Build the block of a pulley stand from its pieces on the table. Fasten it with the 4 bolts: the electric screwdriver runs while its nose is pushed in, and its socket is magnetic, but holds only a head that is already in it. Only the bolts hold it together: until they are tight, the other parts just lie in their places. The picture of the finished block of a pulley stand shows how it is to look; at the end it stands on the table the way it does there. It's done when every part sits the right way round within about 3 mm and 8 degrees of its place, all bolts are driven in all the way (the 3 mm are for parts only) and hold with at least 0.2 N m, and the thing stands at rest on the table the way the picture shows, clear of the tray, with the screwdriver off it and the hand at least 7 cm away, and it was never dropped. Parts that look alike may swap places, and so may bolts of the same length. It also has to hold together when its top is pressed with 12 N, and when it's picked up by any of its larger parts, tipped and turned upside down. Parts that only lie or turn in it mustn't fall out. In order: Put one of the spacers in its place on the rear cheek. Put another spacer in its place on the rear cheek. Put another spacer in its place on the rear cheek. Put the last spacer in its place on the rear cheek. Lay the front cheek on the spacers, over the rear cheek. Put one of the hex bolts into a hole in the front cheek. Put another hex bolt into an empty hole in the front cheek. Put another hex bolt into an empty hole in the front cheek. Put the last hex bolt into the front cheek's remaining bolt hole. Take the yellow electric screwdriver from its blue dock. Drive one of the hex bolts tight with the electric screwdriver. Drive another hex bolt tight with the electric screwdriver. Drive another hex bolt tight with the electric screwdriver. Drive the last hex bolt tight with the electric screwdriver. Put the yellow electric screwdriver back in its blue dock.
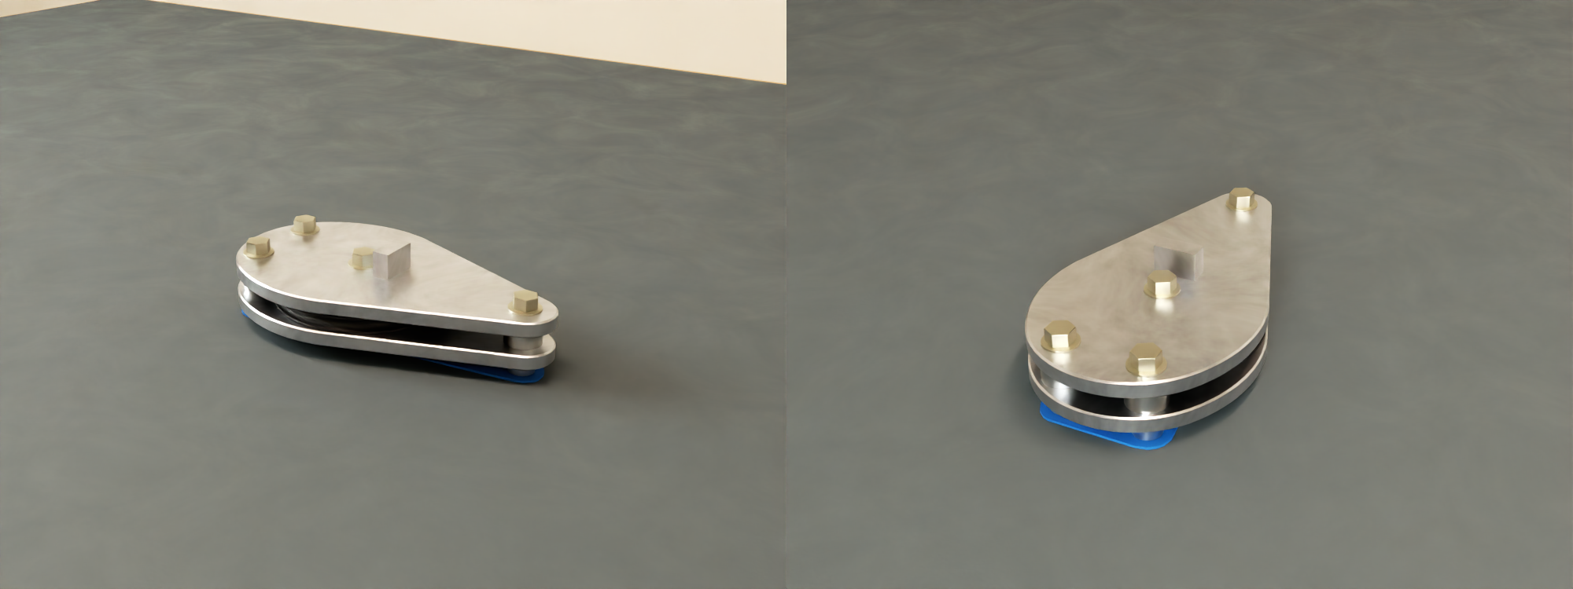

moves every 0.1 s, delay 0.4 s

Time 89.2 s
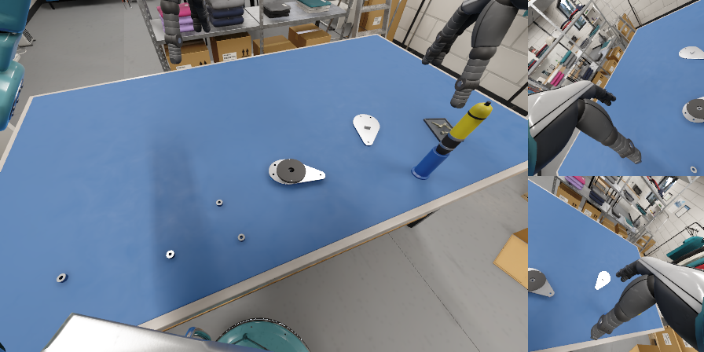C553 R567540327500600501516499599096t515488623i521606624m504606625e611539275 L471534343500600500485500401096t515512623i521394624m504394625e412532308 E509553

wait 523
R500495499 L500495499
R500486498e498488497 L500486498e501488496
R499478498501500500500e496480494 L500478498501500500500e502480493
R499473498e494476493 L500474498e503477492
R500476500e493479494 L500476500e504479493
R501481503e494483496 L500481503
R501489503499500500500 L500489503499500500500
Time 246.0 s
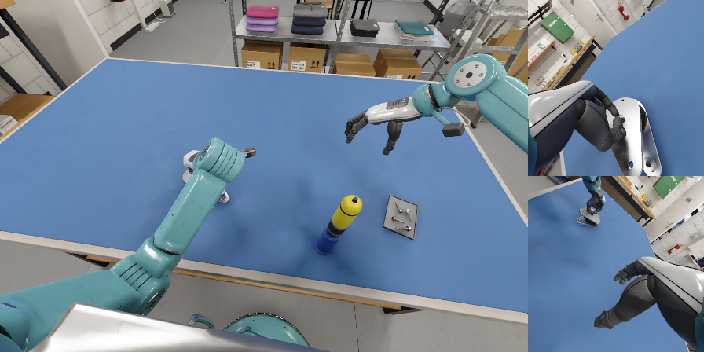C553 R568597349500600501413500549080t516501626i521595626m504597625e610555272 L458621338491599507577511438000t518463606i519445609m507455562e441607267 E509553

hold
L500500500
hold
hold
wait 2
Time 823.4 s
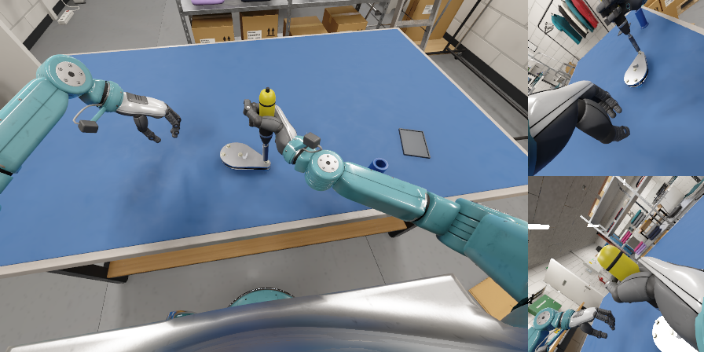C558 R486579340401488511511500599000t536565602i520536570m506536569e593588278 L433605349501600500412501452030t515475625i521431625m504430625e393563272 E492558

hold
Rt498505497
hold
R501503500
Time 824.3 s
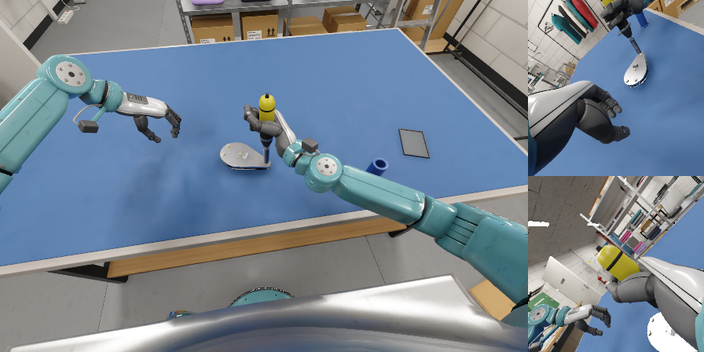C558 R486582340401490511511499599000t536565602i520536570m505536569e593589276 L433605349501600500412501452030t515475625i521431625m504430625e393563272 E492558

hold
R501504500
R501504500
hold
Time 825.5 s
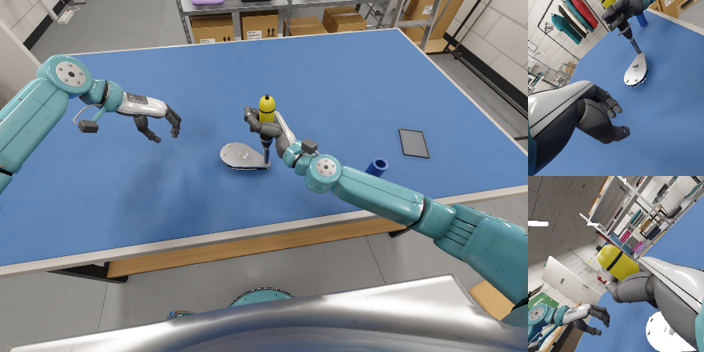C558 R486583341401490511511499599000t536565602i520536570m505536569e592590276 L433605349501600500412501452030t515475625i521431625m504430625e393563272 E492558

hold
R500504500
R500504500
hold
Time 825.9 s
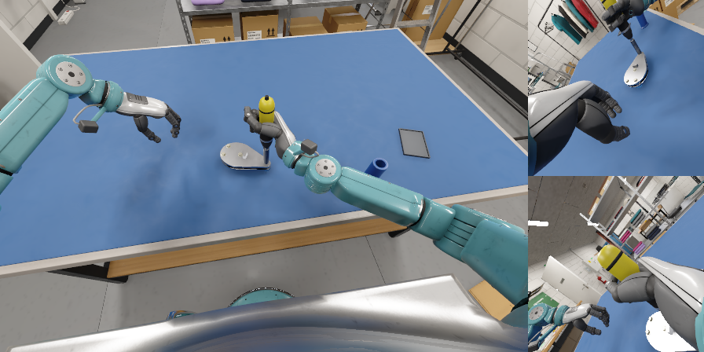C558 R486584341401490511511499599000t536565602i520536570m505536569e592590276 L433605349501600500412501452030t515475625i521431625m504430625e393563272 E492558

hold
R501504500
Rt498506496
hold
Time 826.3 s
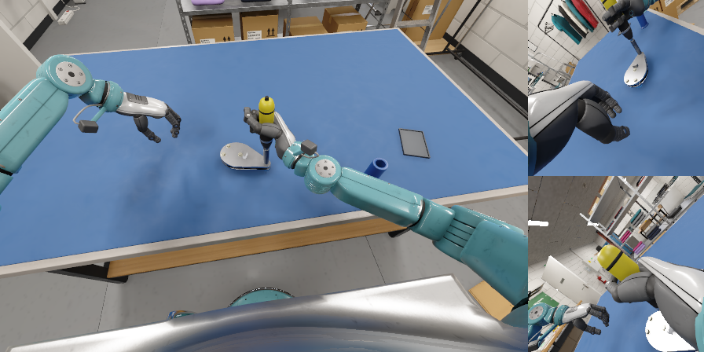C558 R486584341401490511511499599000t536565602i520536570m505536569e592590276 L433605349501600500412501452030t515475625i521431625m504430625e393563272 E492558

hold
R500504500
hold
hold
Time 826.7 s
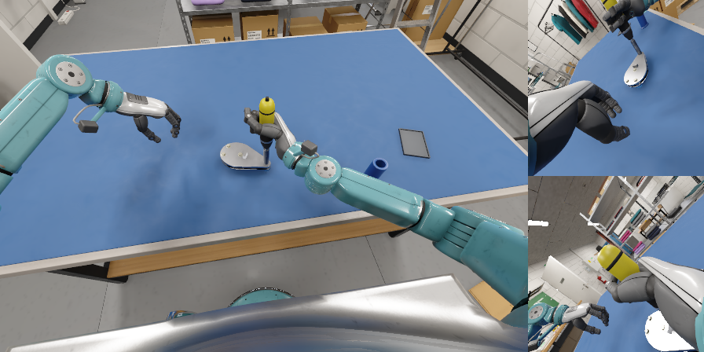C558 R486584340401490511511499599000t536565602i520536570m505536569e592591275 L433605349501600500412501452030t515475625i521431625m504430625e393563272 E492558

hold
R501504500
hold
R500504500
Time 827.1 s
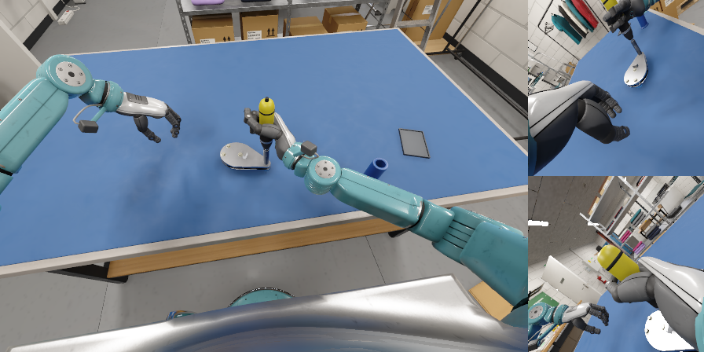C558 R486585340401490511511499599000t536565602i520536570m505536569e592591275 L433605349501600500412501452030t515475625i521431625m504430625e393563272 E492558

R500504500
hold
hold
hold
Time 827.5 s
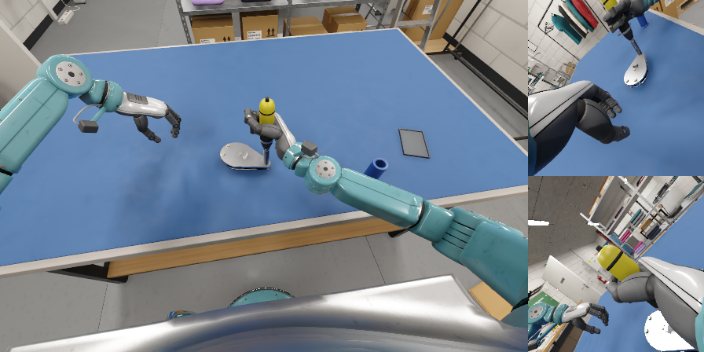C558 R486585340401490511511499599000t536565602i520536570m505536569e592591275 L433605349501600500412501452030t515475625i521431625m504430625e393563272 E492558

hold
Rt498507496
hold
Re499501498
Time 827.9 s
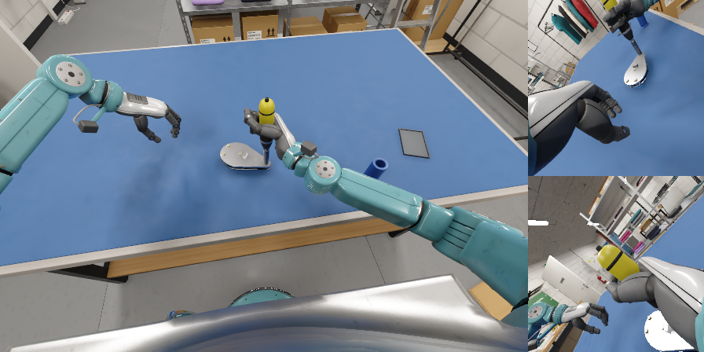C558 R486585341401491511511499599000t536565602i520536570m505536569e592591275 L433605349501600500412501452030t515475625i521431625m504430625e393563272 E492558

hold
hold
R500504500
hold
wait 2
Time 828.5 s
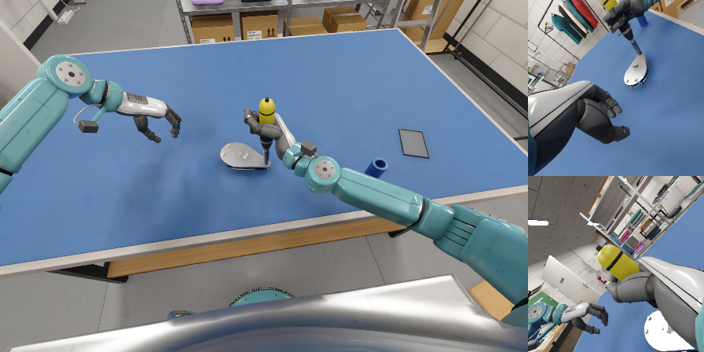C558 R486585341401491511511499599000t536565602i520536570m505536569e592590276 L433605349501600500412501452030t515475625i521431625m504430625e393563272 E492558

hold
hold
hold
hold
hold
Rt498506495
hold
hold
hold
hold
hold
hold
Rt498505497
hold
hold
Rt498505498i502510485
hold
hold
hold
hold
hold
Rm501510487
hold
hold
Rm500510487
hold
hold
hold
hold
hold
hold
hold
hold
Rm500510487
hold
hold
Rt498506496
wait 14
R501497500
R501480500
R508469499
R525473498501501501500t499506496m500510487
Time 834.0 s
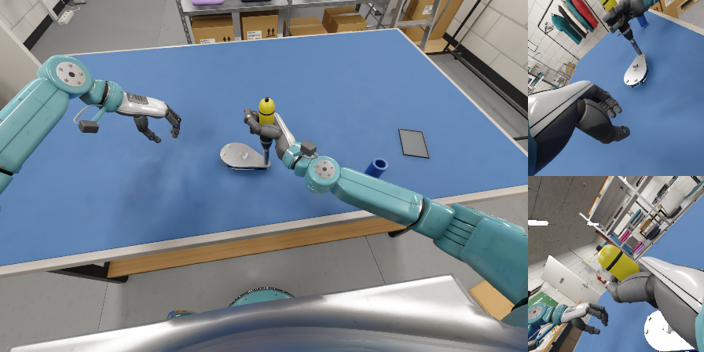C558 R486585341401491511511499599000t536565602i520536570m506536569e592590276 L433605349501600500412501452030t515475625i521431625m504430625e393563272 E492558

R542489496500502500500
R551496498500502500500
R554497499500502500500
R555495498500503500500
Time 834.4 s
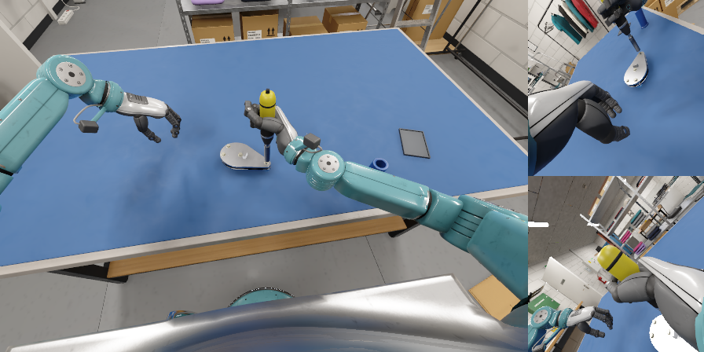C558 R487578340401489511512500599000t536565602i520536570m505536569e595585279 L433605349501600500412501452030t515475625i521431625m504430625e393563272 E492558

R555492496500504500500
R554489496500504500500
R554487496500505500500
R555485494500507500500e527470468
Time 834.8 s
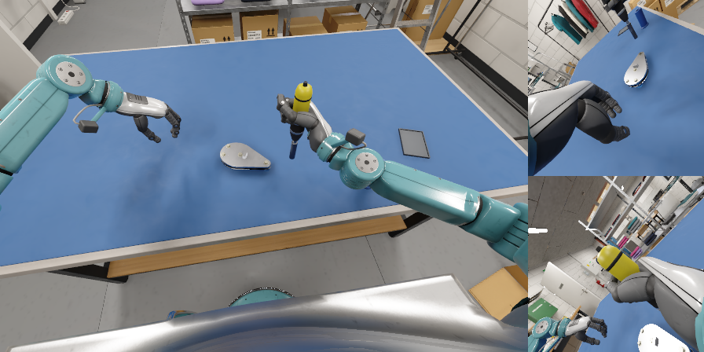C558 R507575340402489515515500599000t536565602i520536570m505536568e610580270 L433605349501600500412501452030t515475625i521431625m504430625e393563272 E492558

R550485493501507500500t498506497e527460476
R536488494501505500500
R524490496500504500500
R520492497500504500500m501510488
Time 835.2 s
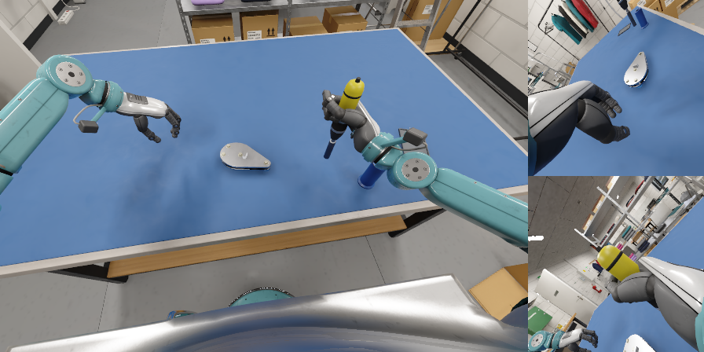C558 R529571338403489521521500598000t536565602i520536570m505536568e622573255 L433605349501600500412501452030t515475625i521431625m504430625e393563272 E492558

R520493496500504500500
R520493496500503500500e507469498
R520493495500503500500
R524493494500505500500
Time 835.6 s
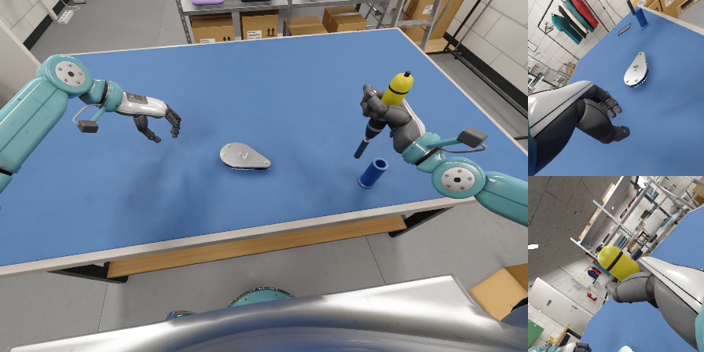C558 R546566336405489528529500596000t536565602i520536570m505536568e631557248 L433605349501600500412501452030t515475625i521431625m504430625e393563272 E492558

R522498495501505499500
R513506498
R504509500
hold
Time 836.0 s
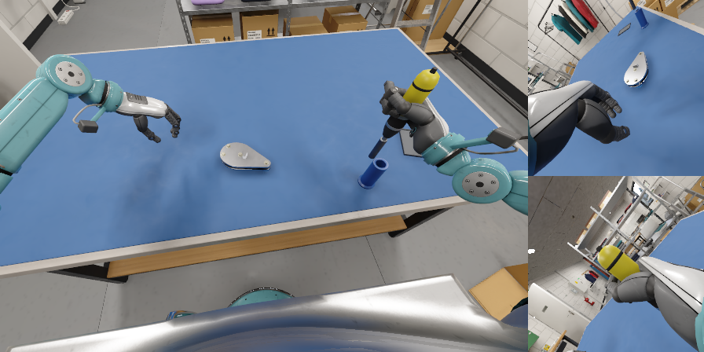C558 R554563334406488533533500594000t536565602i520537570m506536568e634546245 L433605349501600500412501452030t515475625i521431625m504430625e393563272 E492558

R500501500499500500500m500510489
hold
hold
hold
